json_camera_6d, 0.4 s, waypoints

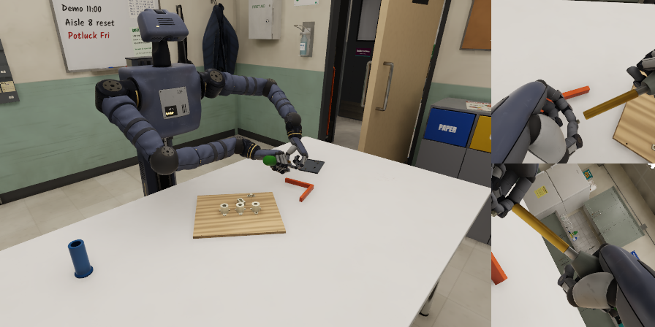R 149 46 1116, 45 87 -19, 82 -49 -29, 0, tips 36 63 103, 20 35 72, 5 33 72, -9 28 69, -21 28 68. L 188 21 1256, -50 86 -2, -78 -45 44, 0, tips 18 -40 106, 19 -53 108, 7 -44 66, -10 -42 59, -22 -41 53. Camera 624, 0 -91 -41
{"right": {"position": [0.149, 0.046, 1.116], "rotation": [0.349, 0.023, 0.937, 0.820, -0.490, -0.294], "gripper": 0.000, "thumb": [0.036, 0.063, 0.103], "index": [0.020, 0.035, 0.072], "middle": [0.005, 0.033, 0.072], "ring": [-0.009, 0.028, 0.069], "little": [-0.021, 0.028, 0.068]}, "left": {"position": [0.188, 0.021, 1.256], "rotation": [-0.367, -0.237, -0.900, -0.782, -0.445, 0.436], "gripper": 0.000, "thumb": [0.018, -0.040, 0.106], "index": [0.019, -0.053, 0.108], "middle": [0.007, -0.044, 0.066], "ring": [-0.010, -0.042, 0.059], "little": [-0.022, -0.041, 0.053]}}

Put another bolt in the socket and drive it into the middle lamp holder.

{"right": {"position": [0.152, 0.059, 1.120], "rotation": [0.316, -0.025, 0.948, 0.839, -0.460, -0.292], "gripper": 0.000, "thumb": [0.034, 0.066, 0.102], "index": [0.021, 0.046, 0.056], "middle": [0.006, 0.043, 0.057], "ring": [-0.010, 0.042, 0.050], "little": [-0.022, 0.041, 0.045]}, "left": {"position": [0.188, 0.020, 1.256], "rotation": [-0.367, -0.237, -0.900, -0.782, -0.445, 0.436], "gripper": 0.000, "thumb": [0.018, -0.043, 0.104], "index": [0.019, -0.052, 0.107], "middle": [0.007, -0.044, 0.066], "ring": [-0.011, -0.042, 0.060], "little": [-0.022, -0.041, 0.053]}}
